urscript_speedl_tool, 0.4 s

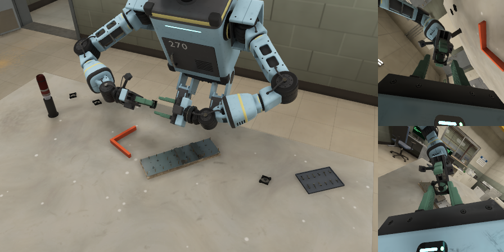R -155 757 1055, 91 1 -42, -29 -71 -64, 32. L -121 756 1040, -91 0 42, -29 71 -64, 50. Base. Camera 921, 0 64 77, 100 0 0

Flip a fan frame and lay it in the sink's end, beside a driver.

speedl(in_tool([0.000, 0.000, 0.000, 0.00, 0.00, 0.00]), a=5) # right
rq_move(255) # right
speedl(in_tool([-0.001, 0.002, 0.041, -0.02, 0.00, -0.01]), a=5) # left
rq_move(139) # left
set_base([0.000, 0.000, 0.000])
